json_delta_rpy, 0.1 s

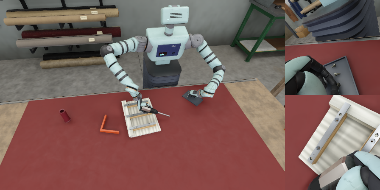R 552 -226 99, 27 88 -39, 21 -45 -87, 25, tips 13 20 104, 18 60 105, 3 56 105. L 401 173 1, -22 16 -96, 60 80 0, 0, tips 15 -33 91, 16 -44 92, 5 -37 62. Base. Camera 1181 -383 981, -65 11 -75, 15 99 1

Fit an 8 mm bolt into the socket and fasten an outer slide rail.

{"right": {"grip": 0.13}, "left": {"position": {"x": -0.3, "y": -0.5, "z": 0.9}, "thumb": {"thumb_x": 1.1, "thumb_y": 0.3, "thumb_z": -2.2}, "index": {"index_x": 0.4, "index_y": 0.9, "index_z": -1.3}}}
